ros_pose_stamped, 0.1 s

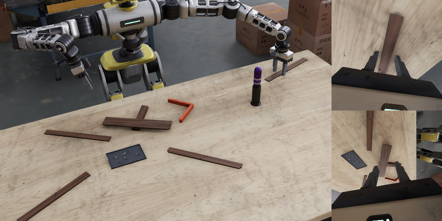R 385 -285 228, 4 28 -96, -99 14 0, 46. L 360 674 17, 0 0 -100, -95 -30 0, 46. Base. Camera 1894 -436 1139, -77 24 -59, 35 93 -7
right_pose: {position: {x: 0.3852, y: -0.2853, z: 0.2276}, orientation: {x: -0.648, y: 0.748, z: 0.093, w: 0.107}}
right_gripper: {position: 0.0456}
left_pose: {position: {x: 0.3598, y: 0.6741, z: 0.0166}, orientation: {x: 0.807, y: -0.590, z: 0.002, w: 0.001}}
left_gripper: {position: 0.0456}
base: {forward: 0.0000, left: 0.0000, turn_left: 0.000}

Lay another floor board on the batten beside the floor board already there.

right_pose: {position: {x: 0.3852, y: -0.2853, z: 0.2275}, orientation: {x: -0.648, y: 0.748, z: 0.093, w: 0.107}}
left_pose: {position: {x: 0.3596, y: 0.6742, z: 0.0135}, orientation: {x: 0.807, y: -0.590, z: 0.002, w: 0.001}}
base: {forward: 0.0000, left: -0.0001, turn_left: 0.000}
